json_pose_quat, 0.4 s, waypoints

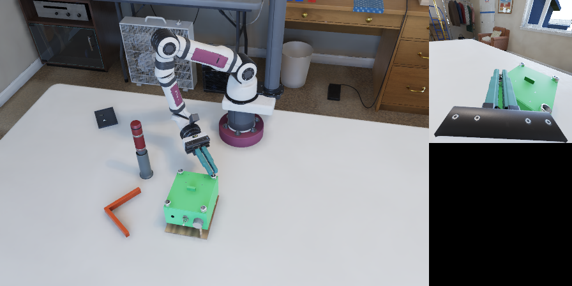R 334 -27 890, 76 63 -16, 64 -77 2, 6. Camera 1150 214 1787, -71 -20 -68, -24 97 -3
{"arm": {"position": [0.334, -0.027, 0.890], "rotation": [0.216, -0.714, -0.265, -0.611], "gripper": 0.006}}

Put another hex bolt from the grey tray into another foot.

{"arm": {"position": [0.334, -0.027, 0.883], "gripper": 0.004}}
